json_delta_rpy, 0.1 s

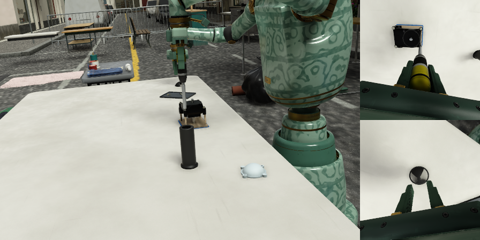R 435 -546 71, 0 0 -100, -65 76 0, 30. L 513 155 229, 3 0 -100, 18 98 1, 31. Base. Camera 680 1366 428, -11 -95 -31, -99 14 -8

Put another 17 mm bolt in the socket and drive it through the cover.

{"left": {"grip": 0.19}}
